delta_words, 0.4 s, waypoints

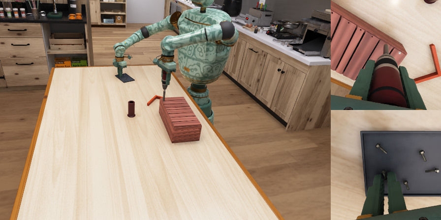R -299 799 1856, 0 100 0, 76 0 -65, 7. L 43 575 1288, 0 100 0, -53 0 84, 34. Base. Camera 1575, 4 51 86, 100 -7 0

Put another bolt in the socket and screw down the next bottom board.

R right 0 open 1 L away 1 tipaway 0 close 34 B500500500
